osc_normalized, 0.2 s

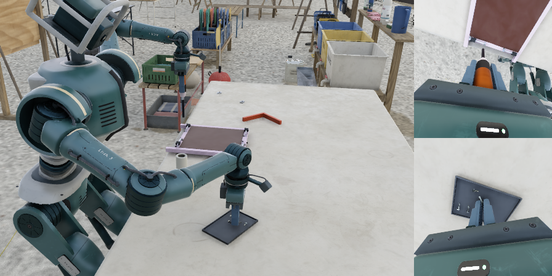R 509 -103 26, 0 0 -100, -1 -100 0, 6. L 223 522 218, 0 0 -100, 6 -100 0, 30. Base. Camera 579 -1116 738, -14 90 -41, 99 16 1

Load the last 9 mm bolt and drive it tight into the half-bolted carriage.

[-0.056, -0.068, 0.000, -0.004, -0.006, -0.299, 1.00, 0.000, 0.000, 0.000, 0.000, 0.000, 0.000, 1.00, 0.000, 0.000, 0.000]
